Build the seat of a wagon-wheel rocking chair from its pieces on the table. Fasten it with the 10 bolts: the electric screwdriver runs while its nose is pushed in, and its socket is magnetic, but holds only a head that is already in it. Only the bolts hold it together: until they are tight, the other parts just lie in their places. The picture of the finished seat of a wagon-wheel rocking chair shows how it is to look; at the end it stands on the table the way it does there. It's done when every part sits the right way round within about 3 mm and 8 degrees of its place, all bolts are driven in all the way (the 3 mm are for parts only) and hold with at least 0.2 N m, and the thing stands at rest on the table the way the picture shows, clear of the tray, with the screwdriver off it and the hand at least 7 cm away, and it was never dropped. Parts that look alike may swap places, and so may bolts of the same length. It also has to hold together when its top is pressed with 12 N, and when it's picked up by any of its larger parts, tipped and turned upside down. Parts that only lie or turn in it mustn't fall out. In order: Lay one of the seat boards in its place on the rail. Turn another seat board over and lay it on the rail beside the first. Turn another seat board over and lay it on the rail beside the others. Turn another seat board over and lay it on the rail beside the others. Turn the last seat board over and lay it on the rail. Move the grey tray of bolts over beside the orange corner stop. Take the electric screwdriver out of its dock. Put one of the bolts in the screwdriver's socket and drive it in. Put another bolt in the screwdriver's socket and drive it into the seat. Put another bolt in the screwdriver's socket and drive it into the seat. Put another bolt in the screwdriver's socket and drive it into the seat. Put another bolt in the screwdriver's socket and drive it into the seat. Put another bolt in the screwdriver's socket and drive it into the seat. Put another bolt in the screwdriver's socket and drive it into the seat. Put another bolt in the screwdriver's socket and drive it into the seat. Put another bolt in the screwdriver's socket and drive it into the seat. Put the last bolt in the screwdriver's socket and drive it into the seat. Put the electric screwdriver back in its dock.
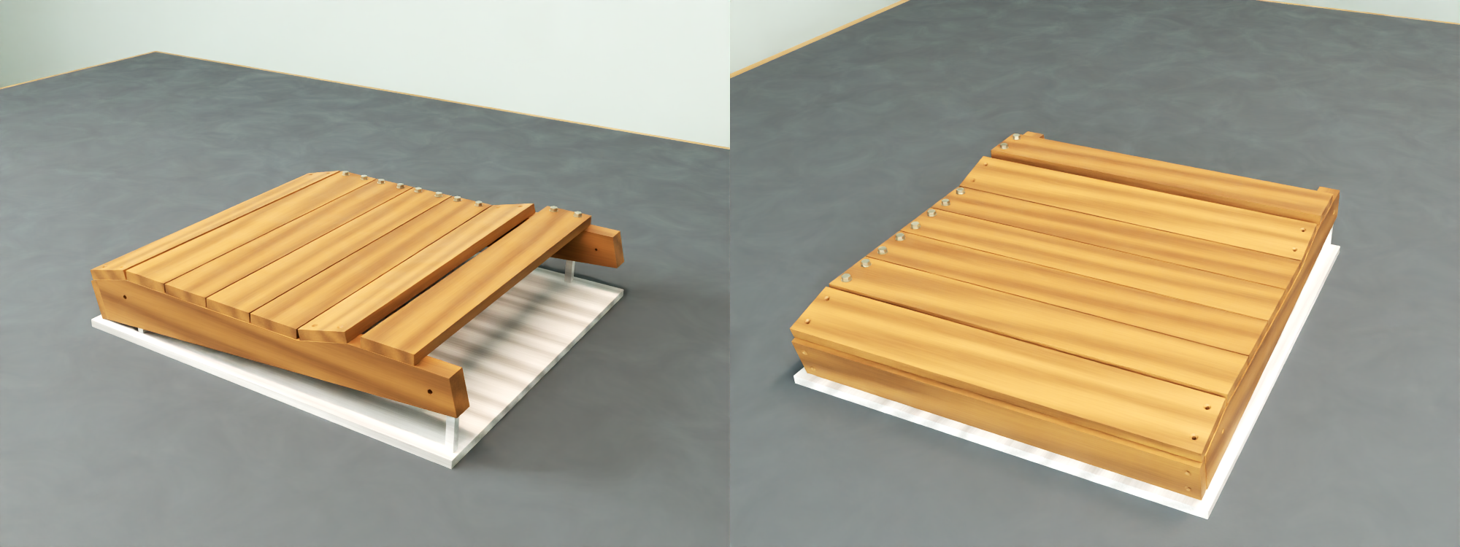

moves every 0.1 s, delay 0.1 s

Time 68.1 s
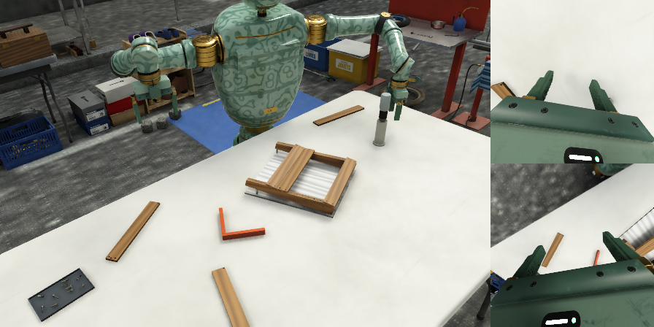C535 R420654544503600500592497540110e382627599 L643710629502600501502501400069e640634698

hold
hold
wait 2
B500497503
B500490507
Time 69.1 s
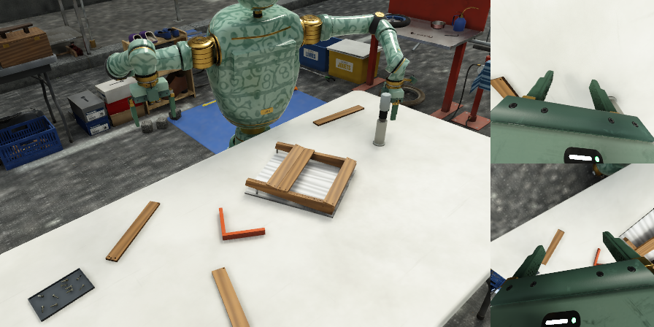C535 R419654538503600500590498543110e379627592 L639711632502600500506500400069e632634701

B501457532
B502452536
B502448539
B502445542
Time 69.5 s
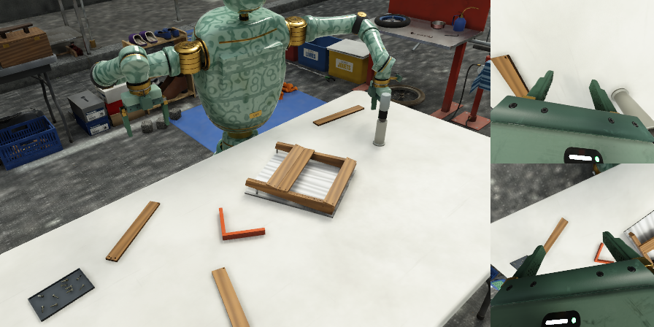C535 R416654523503600500585497552110e371627572 L626711637502600500516500401069e613634705

B503443543
B503441544
B503441544
B503442544
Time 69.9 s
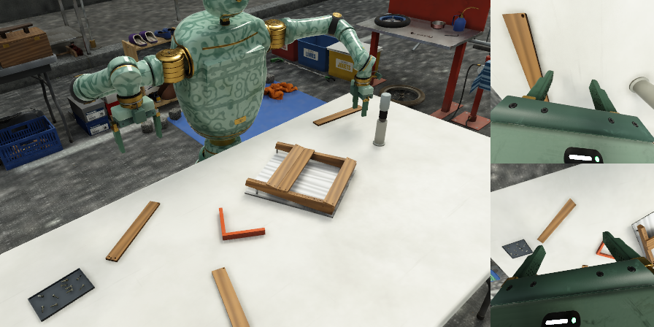C535 R415654502503600501578497563110e364627545 L608711643502600500529500404069e586634709

B502443543
B502446540
B502449538
L500500500 B502454535
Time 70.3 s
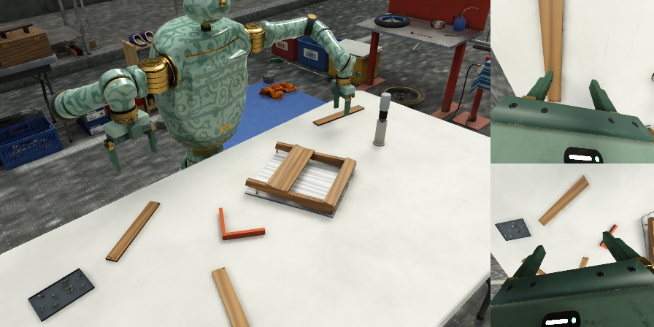C535 R416654481503600501569497572110e360627517 L589710646502600501541500409069e559634708

B501459531
B501464526
B501471521
B500479516
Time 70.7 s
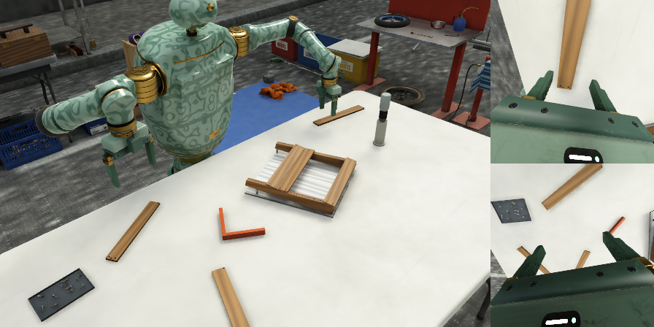C535 R419654465502600501562497579110e360627496 L576710646502600501549500413069e540634705

B500486511
B500493505
hold
hold
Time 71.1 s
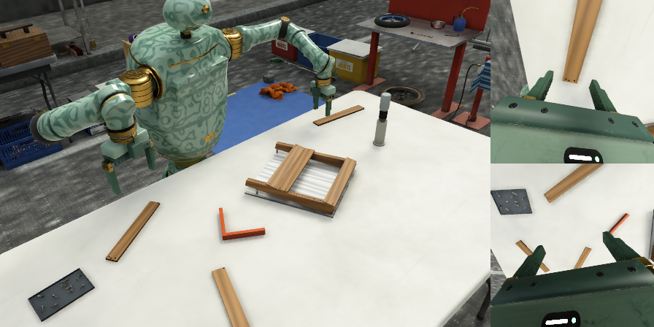C535 R421654459502600502559497581110e360627488 L571710646502600501553500415069e533634704

hold
hold
hold
hold
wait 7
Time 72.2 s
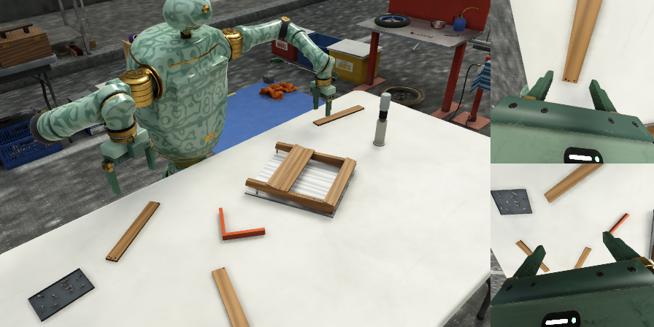C535 R421654460502600501559497581110e360627488 L571711646502600501552500415069e533634704

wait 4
L500502500
L500506499
L500510498
L500512498
L500513498500501500500
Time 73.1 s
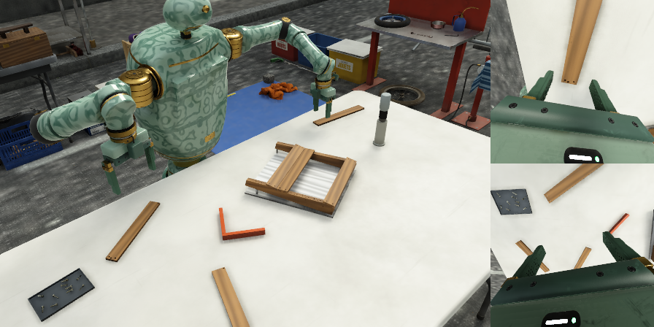C535 R421654460502600501559497581110e360627488 L571713646502600501553500415069e533635703

L500511497
L499508498
hold
hold
